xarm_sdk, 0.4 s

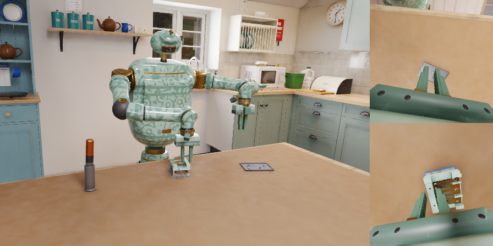R 498 -62 64, 3 1 -100, -30 -95 -2, 24. L 467 283 183, 1 0 -100, 17 99 0, 14. Base. Camera 1618 -724 549, -84 49 -23, 49 87 4
right.set_servo_cartesian([498.1, -61.8, 64.3, -178.9, -1.3, -17.3])
right.set_gripper_position(185)
left.set_servo_cartesian([467.1, 282.5, 183.5, 179.9, 0.4, 170.5])
left.set_gripper_position(108)
base.move(0.0, 0.0, 0.0)

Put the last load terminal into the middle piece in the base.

right.set_servo_cartesian([498.5, -61.5, 67.6, -178.8, -1.4, -17.2])
right.set_gripper_position(154)
left.set_servo_cartesian([467.2, 282.4, 183.4, 179.9, 0.4, 170.5])
